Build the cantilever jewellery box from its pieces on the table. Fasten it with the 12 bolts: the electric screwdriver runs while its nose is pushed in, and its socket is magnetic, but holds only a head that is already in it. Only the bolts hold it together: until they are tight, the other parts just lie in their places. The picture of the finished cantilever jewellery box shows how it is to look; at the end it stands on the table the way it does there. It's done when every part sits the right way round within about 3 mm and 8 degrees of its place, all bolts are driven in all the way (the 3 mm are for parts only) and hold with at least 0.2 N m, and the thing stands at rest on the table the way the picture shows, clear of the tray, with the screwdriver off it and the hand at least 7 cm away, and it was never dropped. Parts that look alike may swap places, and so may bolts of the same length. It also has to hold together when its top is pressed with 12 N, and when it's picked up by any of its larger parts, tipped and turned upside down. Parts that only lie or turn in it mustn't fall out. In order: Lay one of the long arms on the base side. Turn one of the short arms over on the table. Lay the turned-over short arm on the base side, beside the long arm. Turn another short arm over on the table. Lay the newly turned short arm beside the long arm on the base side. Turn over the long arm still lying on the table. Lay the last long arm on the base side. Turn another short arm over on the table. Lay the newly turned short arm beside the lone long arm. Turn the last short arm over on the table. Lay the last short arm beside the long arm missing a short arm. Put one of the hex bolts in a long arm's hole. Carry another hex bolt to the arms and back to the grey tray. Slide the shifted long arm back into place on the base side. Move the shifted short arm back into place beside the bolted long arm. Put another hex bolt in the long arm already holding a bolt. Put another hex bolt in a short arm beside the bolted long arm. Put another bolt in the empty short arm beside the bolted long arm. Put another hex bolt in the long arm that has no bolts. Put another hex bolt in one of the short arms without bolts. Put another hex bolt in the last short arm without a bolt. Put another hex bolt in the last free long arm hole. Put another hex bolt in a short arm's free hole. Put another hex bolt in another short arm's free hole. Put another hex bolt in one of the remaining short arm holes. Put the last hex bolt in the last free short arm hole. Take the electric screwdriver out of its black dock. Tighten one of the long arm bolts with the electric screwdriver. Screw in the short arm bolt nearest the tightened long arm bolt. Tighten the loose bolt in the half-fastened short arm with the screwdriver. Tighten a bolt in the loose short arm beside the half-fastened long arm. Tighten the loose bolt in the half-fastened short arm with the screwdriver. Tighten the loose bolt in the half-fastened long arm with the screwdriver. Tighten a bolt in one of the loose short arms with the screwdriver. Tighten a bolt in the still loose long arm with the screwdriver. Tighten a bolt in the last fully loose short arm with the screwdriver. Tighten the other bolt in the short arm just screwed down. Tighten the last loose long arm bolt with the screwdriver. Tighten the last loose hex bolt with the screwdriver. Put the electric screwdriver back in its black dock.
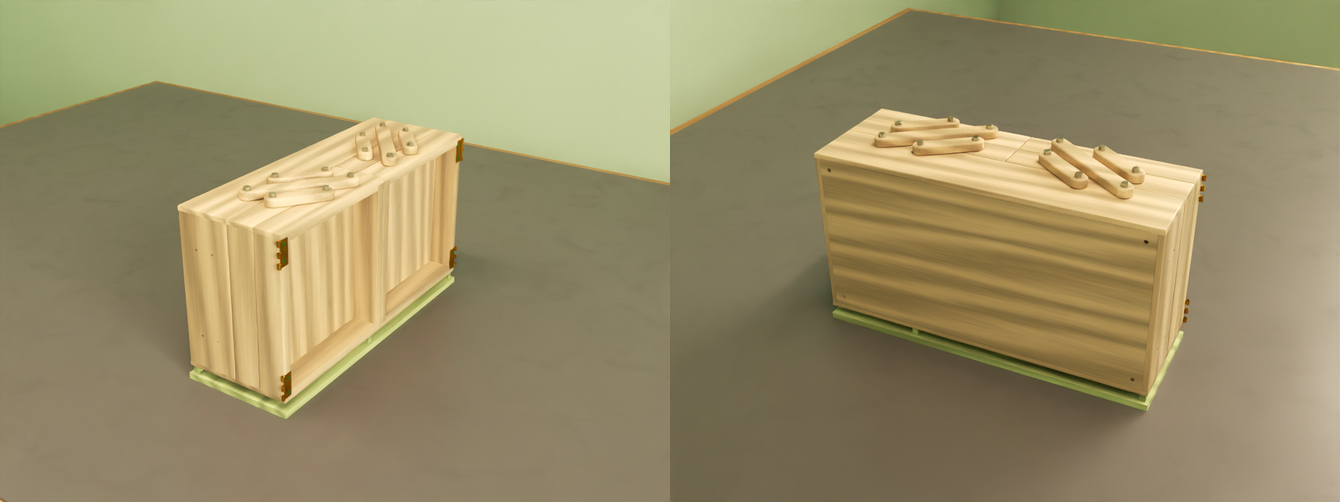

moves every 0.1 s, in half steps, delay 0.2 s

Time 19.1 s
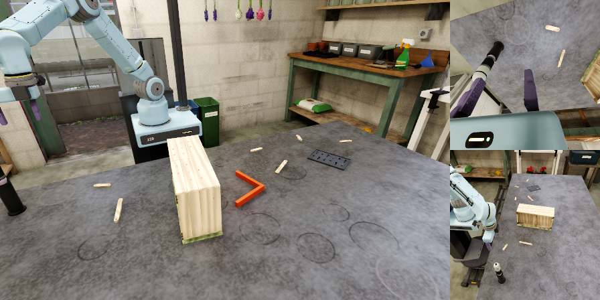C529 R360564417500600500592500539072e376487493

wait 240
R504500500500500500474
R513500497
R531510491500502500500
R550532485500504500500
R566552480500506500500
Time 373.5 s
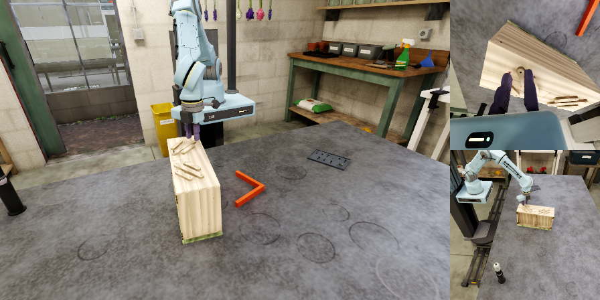C529 R475588423500600499584500445022e467493492

R500504500
hold
R500500500500500500491
hold
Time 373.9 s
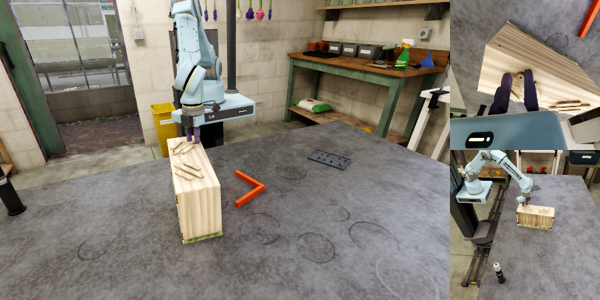C529 R475589423500600499584500445022e467494492

hold
hold
hold
hold
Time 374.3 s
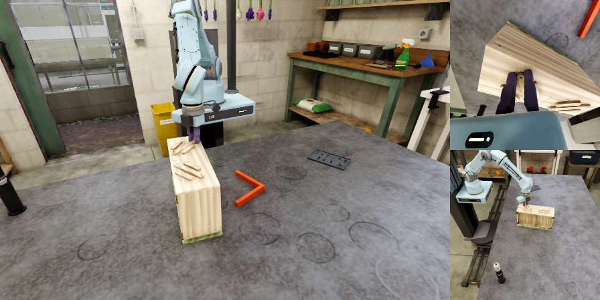C529 R475589423500600499584500445014e467494492

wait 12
R500498500
hold
R500496500
hold
R500498500
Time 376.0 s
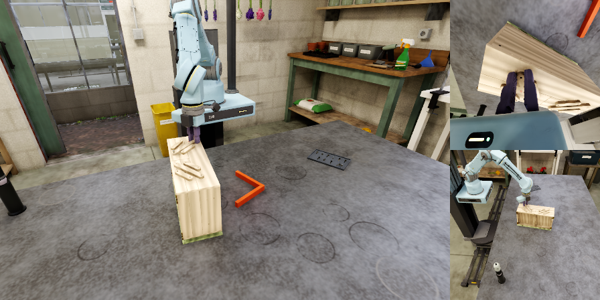C529 R475589423500600499584500445014e467494492

R499498502500496500500
R496498503500494500500
R494500504500492500497
R493500505500492500496
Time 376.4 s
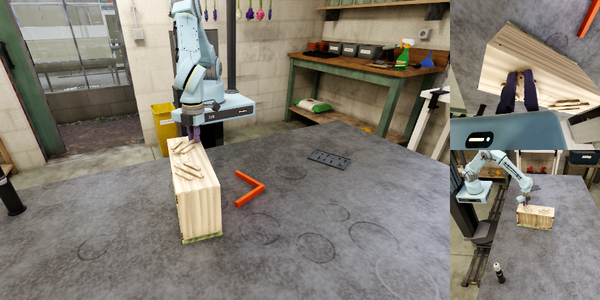C529 R475588423500600499585499447014e467493492

R492500507500490500508
R492500507500490500500
R491502504500490500500
R492500503500488500500
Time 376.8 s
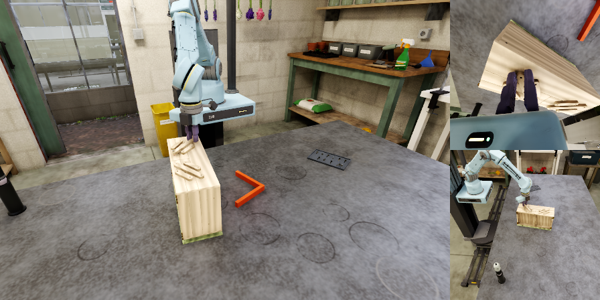C529 R473588425500600499588499453013e465493493

R492500503500488500500
R494500504500490500500
R494500504500492500500
R495500502500492500500
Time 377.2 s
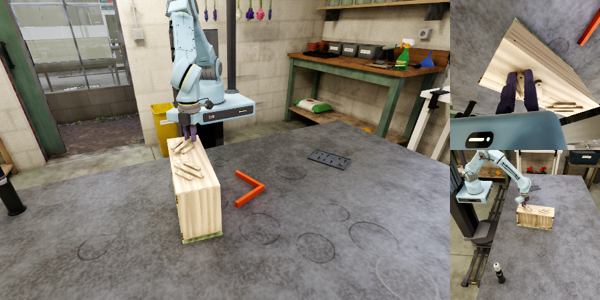C529 R472588425500600499592499460014e464492494

R496500503
R497500501500496500500
hold
R498502499
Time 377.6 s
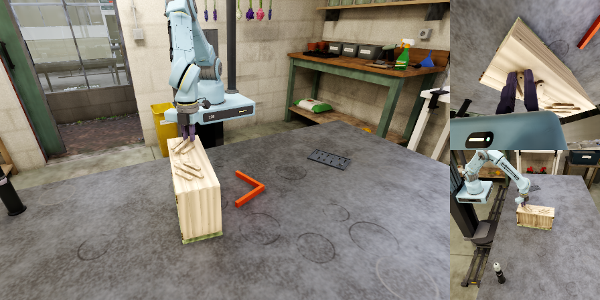C529 R471588426500600499594499465014e463492494

hold
R500502500
R500504500
hold
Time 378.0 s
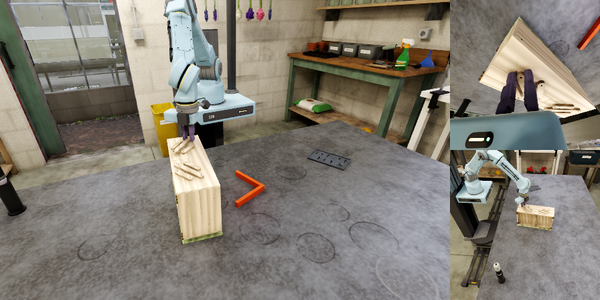C529 R471589426500600499594499465014e463492494

hold
hold
hold
hold
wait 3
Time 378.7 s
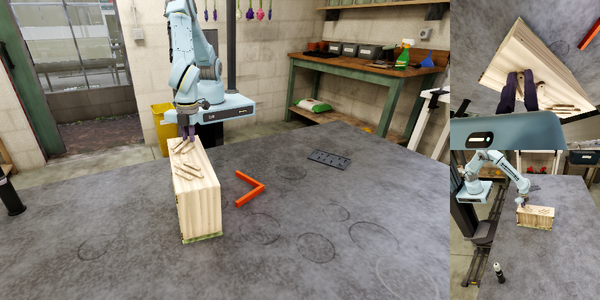C529 R471589426500600499594499465014e463493494

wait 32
R500502500
hold
hold
hold
hold
R500500500500500500514
R500500500500500500504
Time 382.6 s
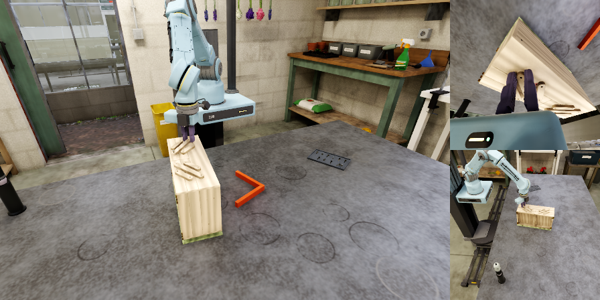C529 R471589426500600499594499465014e463493494

hold
R500490500
R500476500500500500540
R501466498500492500540
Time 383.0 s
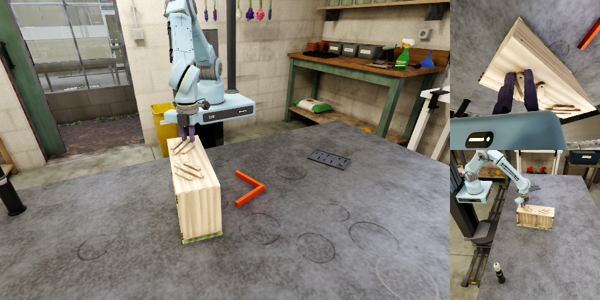C529 R471588426500600499594499465018e463492494

R502466496500482500540
R504476493500464500536
R506484488500446500500
R506492488502438501500
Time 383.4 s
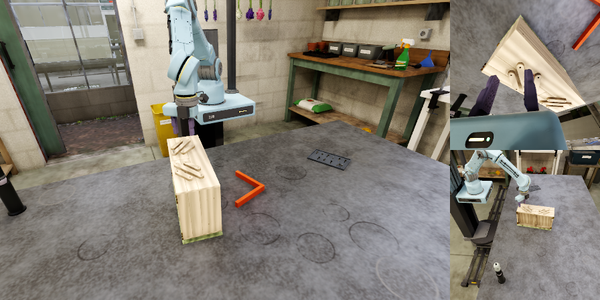C529 R471582425500600499599500485063e463490496

R506492488500434500500e483514494
R506490488500432500500
R504490488500432500500
R507492486500432500500
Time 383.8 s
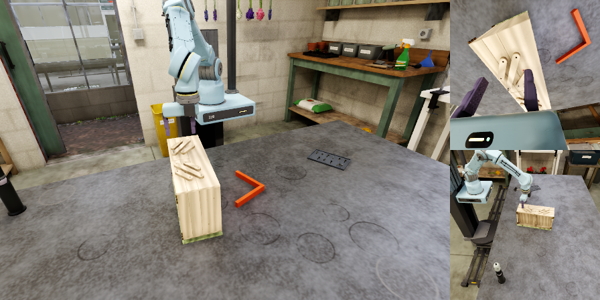C529 R472580422500600500596500528067e459493495

R507492486500432500500
R506492488500436500500
R505492489500444500500
R502496492500458500500
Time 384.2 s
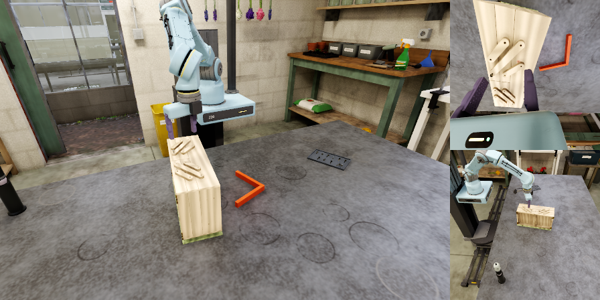C529 R474578419500600500566500575067e458495493

R501498494498474499500
R499500497498484499500
R500504500500492500500
hold
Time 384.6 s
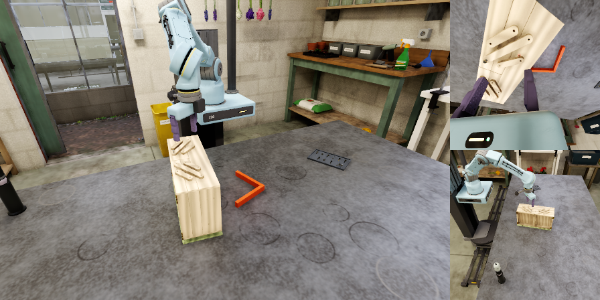C529 R474577418500600500552500585067e457496492

hold
R500500500500500500500
hold
hold
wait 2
